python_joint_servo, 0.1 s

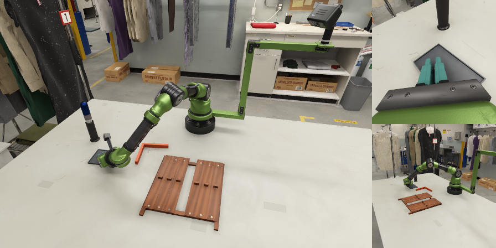R joints 9 64 -26 77 -63 70 -74, 373 -385 25, -42 -76 -49, -87 49 -1, 11. Camera 987 174 691, -80 -21 -56, -24 97 -2
arm.servo_j([0.162, 1.121, -0.454, 1.337, -1.100, 1.215, -1.284])
arm.gripper.move(0.011)

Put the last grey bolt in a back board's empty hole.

arm.servo_j([0.163, 1.131, -0.452, 1.333, -1.099, 1.211, -1.276])
